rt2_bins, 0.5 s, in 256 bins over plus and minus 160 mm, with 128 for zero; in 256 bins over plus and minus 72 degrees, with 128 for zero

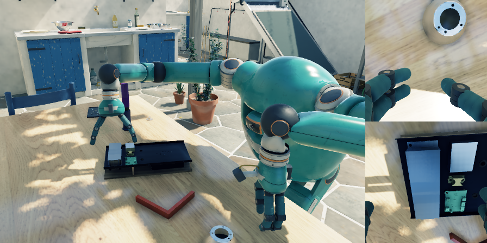R 611 -254 110, 8 22 -97, -94 35 1, 126, tips 0 -75 146, 12 74 147, -12 74 147. L 456 331 132, 0 0 -100, -45 -89 0, 37, tips 0 27 145, 12 -27 147, -12 -27 147. Base. Camera 891 683 590, -48 -78 -39, -86 52 1

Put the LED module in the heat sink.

0 96 114 141 126 129 126 58 128 141 128 128 112 128 128 112 128 128 128 128 128 128 128 180 128 128 128 128 128 128 128 128 128 128 128 128
